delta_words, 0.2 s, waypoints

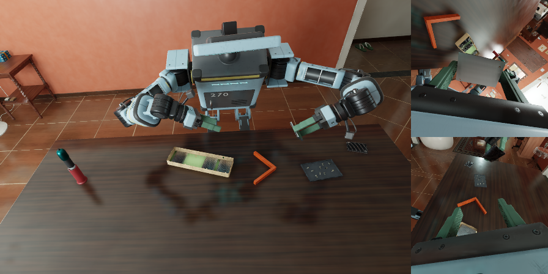R -10 585 670, 88 48 0, 19 -34 -92, 72. L 297 606 631, -83 55 0, -49 -74 -47, 85. Base. Camera 887, -6 69 72, 100 8 0

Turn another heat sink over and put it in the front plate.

R right 4 up 32 near 7 tipaway 7 cw 2 tipright 9 L left 45 up 25 away 3 tipnear 5 cw 3 tipleft 7 close 14 B500500500
